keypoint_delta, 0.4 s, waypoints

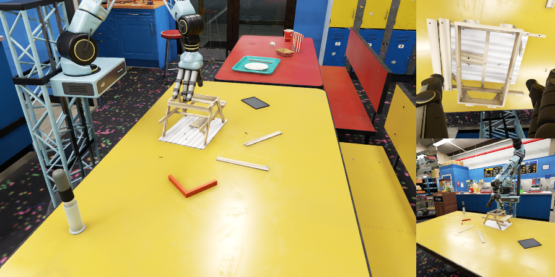R -73 519 1369, 0 100 1, -34 1 -94, 152, tips 0 -93 176, 30 118 163, 0 90 178, -30 125 157. Base. Camera 729, 0 49 87, 100 1 0

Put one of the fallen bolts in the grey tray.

R498496488494501485504498512t500512500i500506494m500487500r500500500
